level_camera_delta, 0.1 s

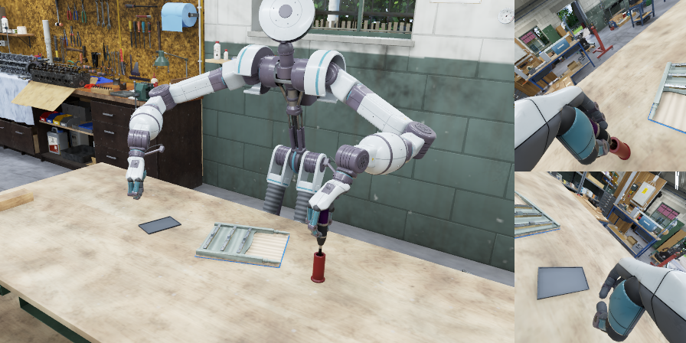R -480 754 1787, -1 100 0, -7 0 -100, 0, tips 24 44 133, 27 73 135, 8 54 93. L 221 664 1347, 1 100 3, 72 -3 69, 23, tips 20 -30 153, 34 -70 154, 9 -76 153. Base. Camera 1608, 1 33 94, 100 -3 0

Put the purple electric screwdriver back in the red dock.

R500500500500500500501t500501500i500500500m500500499 L501518500500500500485t501464488i498511496m498522489 B500500500
